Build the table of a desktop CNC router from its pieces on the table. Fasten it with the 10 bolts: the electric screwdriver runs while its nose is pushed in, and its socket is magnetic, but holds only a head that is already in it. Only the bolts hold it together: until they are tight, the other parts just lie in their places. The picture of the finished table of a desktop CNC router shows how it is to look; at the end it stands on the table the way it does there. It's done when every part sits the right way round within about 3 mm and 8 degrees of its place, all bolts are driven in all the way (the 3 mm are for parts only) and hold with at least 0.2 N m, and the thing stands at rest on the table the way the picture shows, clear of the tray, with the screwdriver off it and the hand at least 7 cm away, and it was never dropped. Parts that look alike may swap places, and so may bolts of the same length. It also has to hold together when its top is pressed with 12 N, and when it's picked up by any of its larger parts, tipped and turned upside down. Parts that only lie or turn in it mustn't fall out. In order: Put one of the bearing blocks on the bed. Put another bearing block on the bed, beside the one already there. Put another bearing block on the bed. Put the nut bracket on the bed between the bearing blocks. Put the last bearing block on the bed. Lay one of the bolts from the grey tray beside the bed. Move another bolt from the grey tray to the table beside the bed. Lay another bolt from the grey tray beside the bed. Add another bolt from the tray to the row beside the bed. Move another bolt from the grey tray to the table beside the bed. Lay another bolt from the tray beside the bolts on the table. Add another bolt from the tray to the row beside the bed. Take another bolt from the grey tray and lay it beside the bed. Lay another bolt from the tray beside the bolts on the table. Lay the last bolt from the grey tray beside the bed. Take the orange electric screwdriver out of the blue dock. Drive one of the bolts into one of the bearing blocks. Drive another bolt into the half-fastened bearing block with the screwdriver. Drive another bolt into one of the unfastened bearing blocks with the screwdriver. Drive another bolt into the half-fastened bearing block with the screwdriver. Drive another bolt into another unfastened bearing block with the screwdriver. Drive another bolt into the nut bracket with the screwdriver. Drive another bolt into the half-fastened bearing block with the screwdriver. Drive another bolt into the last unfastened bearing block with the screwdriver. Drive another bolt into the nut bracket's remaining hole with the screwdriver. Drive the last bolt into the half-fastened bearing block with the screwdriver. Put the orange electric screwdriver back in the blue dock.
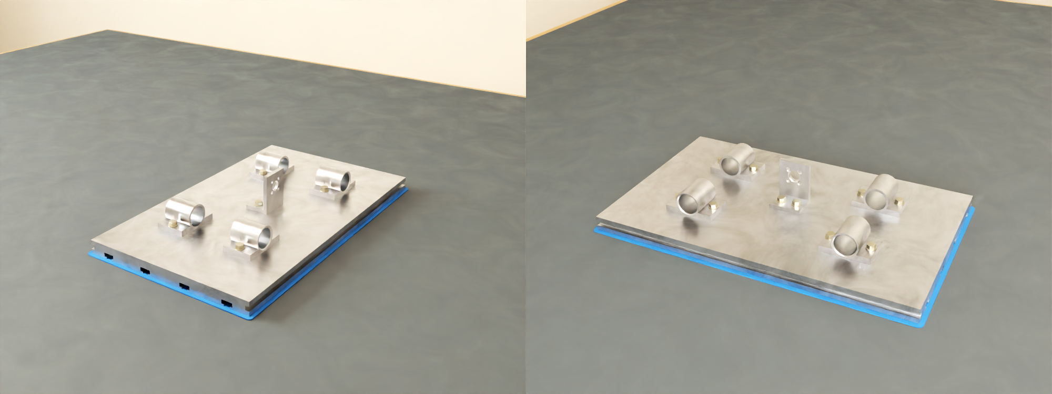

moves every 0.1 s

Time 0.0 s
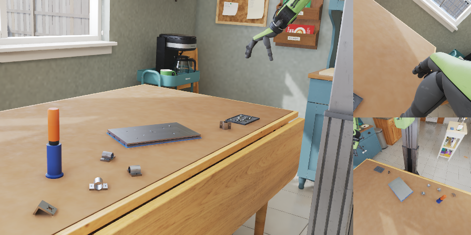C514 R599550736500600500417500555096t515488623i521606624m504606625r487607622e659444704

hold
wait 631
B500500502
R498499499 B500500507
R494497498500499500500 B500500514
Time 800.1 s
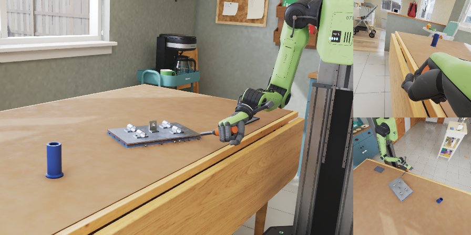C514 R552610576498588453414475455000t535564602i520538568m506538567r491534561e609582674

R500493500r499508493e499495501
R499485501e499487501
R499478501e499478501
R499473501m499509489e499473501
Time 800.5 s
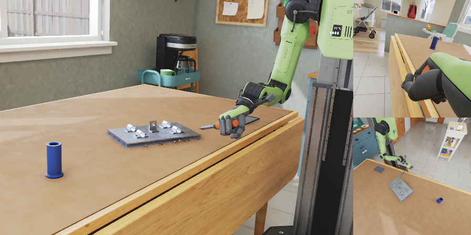C514 R552603576498588453414474455000t535564602i520538568m506537567r490534561e609577675

R500470500e500469500
R499470500e500467500
R499473500e500467500
R499477500m500509490e501470500
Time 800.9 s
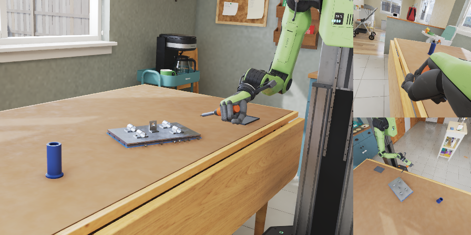C514 R552591576498588453414474455000t535564602i520538568m505537567r490534561e609567675

R499485500e501476500
hold
hold
R500499501m501509490
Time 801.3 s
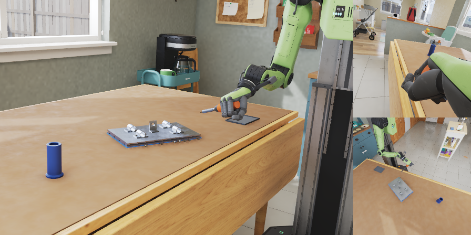C514 R552589576498588453414474455000t535564602i520538568m505537567r490534561e609561674

R500497501500500501500
hold
hold
R499499500501500500500
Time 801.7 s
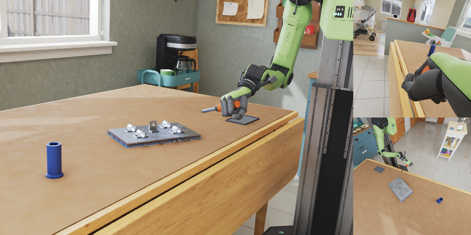C514 R552588576498588453415474455000t535564602i520538568m506537567r490534561e609561675

hold
R498499499500500500500m500509490
R497498497497501500500
R494496495493502501500
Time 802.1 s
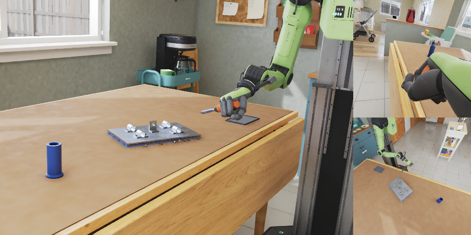C514 R551588575498587450414473457000t535564602i520538568m506537567r490534561e609561674

R490495493491502501500
R487495493490502501500
R484494495487503501500
R481493498485503500500r500508493
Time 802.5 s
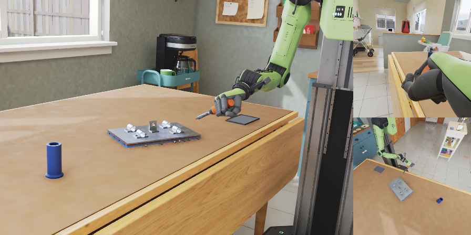C514 R545586572496576435413466465000t535564602i520538568m506537567r490534561e606560675

R477492501484502499500
R473491504484502499500
R471489508484501498500i502509490
R469487512484500496500
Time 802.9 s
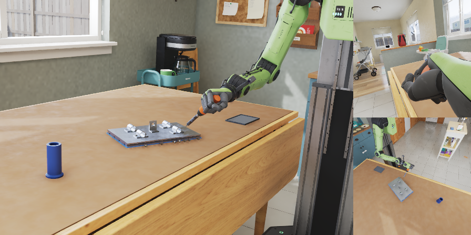C514 R534581573498558419411462476000t535564602i520538568m506537567r491534561e597557680

R469486516484499495500
R469485520484498494500
R470485522485496493500
R472485524487495492500
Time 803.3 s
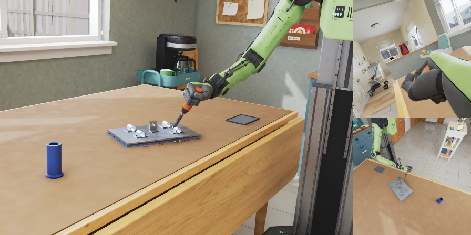C514 R521574581507538408408467479000t535564602i520538568m506537567r491534561e583550687

R475484526488495490500
R477484527488494489500r499508493
R480485528489493489500m499509490
R484486527491493489500
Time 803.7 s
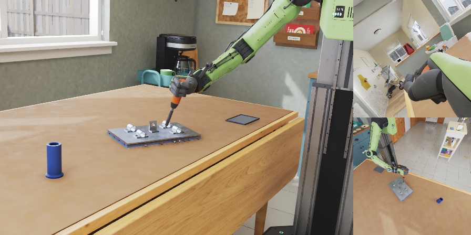C514 R512567593522520404405480474000t535564602i520538568m505537567r491534561e572540693

R488487525492493489500i501508489
R491489524493493490500
R494490522494494490500m500509490
R496492520495494491500
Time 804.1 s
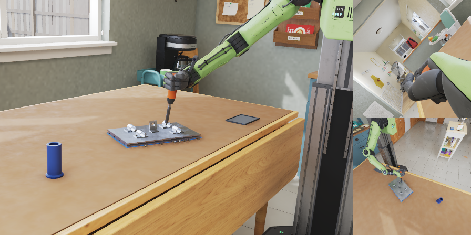C514 R508562603533506406406492466000t535564602i520538568m505537567r490534561e567533696

R498493518496495492500
R499494515496496493500
R500495512497496494500
R501496509498497496500
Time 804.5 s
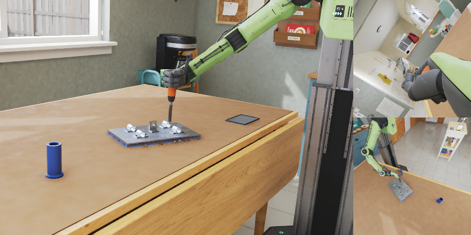C514 R508560609540497408408500460000t535564602i520538568m505537567r490534561e565530698

R500498505m501509490r499508494
hold
R501499500500500500500
hold
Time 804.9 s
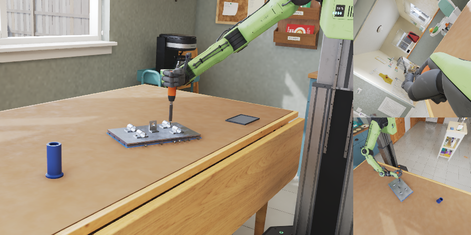C514 R508559610540496409408501460000t535564602i520538568m506537567r490534561e565530698

Ri501509489
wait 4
Rr500508493
Rm500509491
R501500500
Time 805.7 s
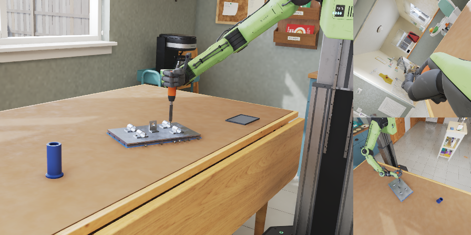C514 R508559610540495409408501460000t535564602i520538568m506537567r491534561e565530698

R504504501
R507508502501500500500
R506509503
R505508502501501501500
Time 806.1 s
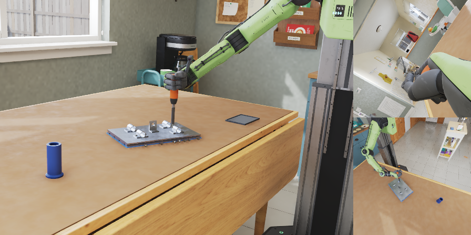C514 R510562611540496408408501460000t535564602i520538568m506537567r491534561e567531698

R503508501501501501500
R501506500501501500500
R500504500501501500500m499509490
R500503500
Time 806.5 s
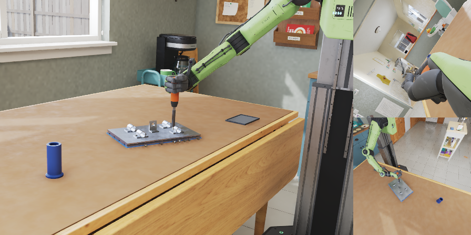C514 R510565611538497408407501462000t535564602i520538568m505537567r491534561e568532698

R500502500
R499501500500501500500m500509490
hold
hold
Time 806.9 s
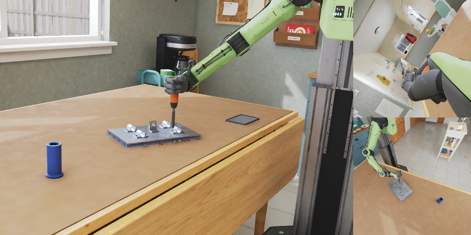C514 R510566611537496407407501462000t535564602i520538568m505537567r491534561e568533697

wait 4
Rm501509490
hold
hold
Rr499508494
hold
R501500499
R501500499501501500500
Rm500509490
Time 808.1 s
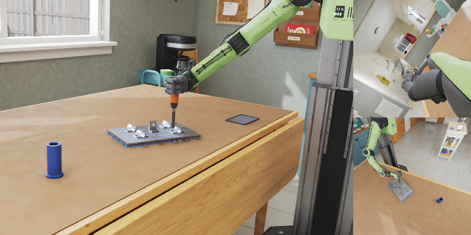C514 R510566611537496407407501463000t535564602i520538568m506538567r490534561e568533697

R502499500r499508493
R502499500500500500500
hold
R501500499501499500500
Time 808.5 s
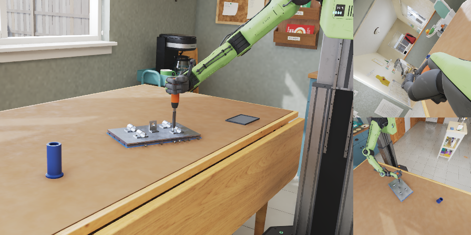C514 R510566611537496407407502463000t535564602i520538568m506537567r490534561e569533697

R501500499
hold
R499500500500501500500
hold
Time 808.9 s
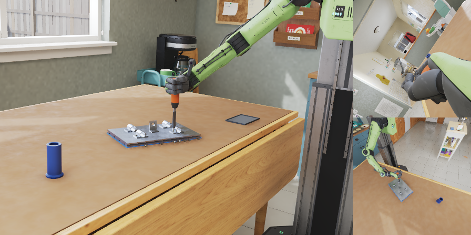C514 R510566611537496407407502463000t535564602i520538568m506537567r490534561e568533698

Rr500508493
hold
hold
Rm499509489
R500500501
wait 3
Rm500509490
hold
R500500500
R500499500
R500498500500499501500
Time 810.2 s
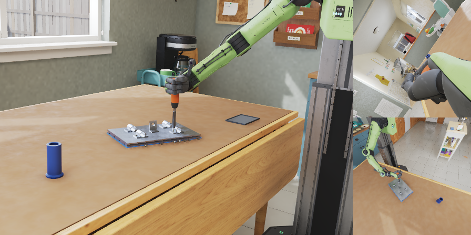C514 R510566611537497407407502463000t535564602i520538568m505537567r491534561e568533698

R500497500
R500497500m501509490
Rr499508494
hold
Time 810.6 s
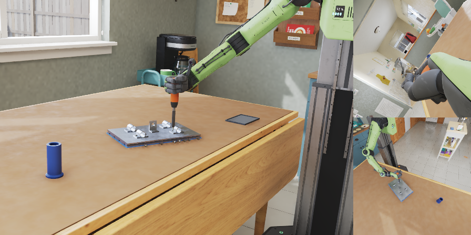C514 R510565611538496407407501462000t535564602i520538568m506537567r491534561e568533698

hold
hold
Rm500509490
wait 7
R500501500501501500500
R499503500
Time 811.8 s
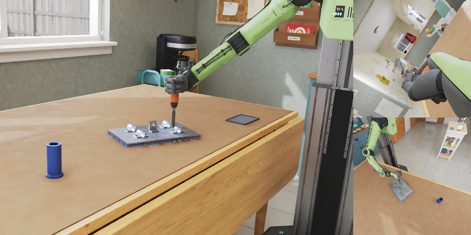C514 R510566611537497407407502463000t535564602i520538568m506537567r490534561e568533698

R500503500
R500501500500501500500r499508493
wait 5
Rr500508493
hold
Rm499509490
hold
hold
R500499500500500500500
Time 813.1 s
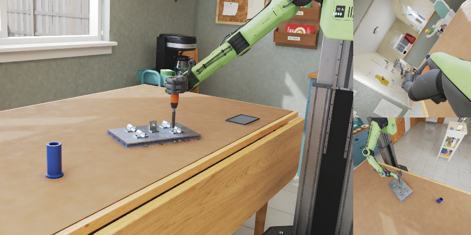C514 R510566611537497407407502463000t535564602i520538568m505537567r491534561e568533697

R500498500
hold
R500498500500500500500m500509491
Rr499508494
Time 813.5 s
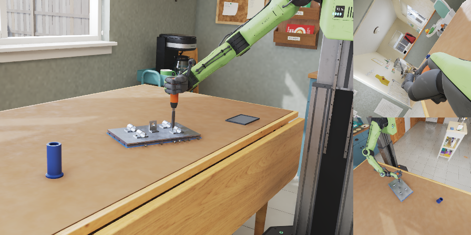C514 R510566611537497407407502463000t535564602i520538568m505537567r491534561e568533698

Rm501509491
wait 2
Rm500509490
R501499500
hold
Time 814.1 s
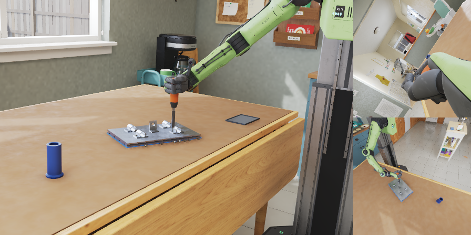C514 R510565611537496407407502463000t535564602i520538568m505538567r490534561e568533698

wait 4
Rr500508493
R501501500
R501503500
R501502500501501500500
hold
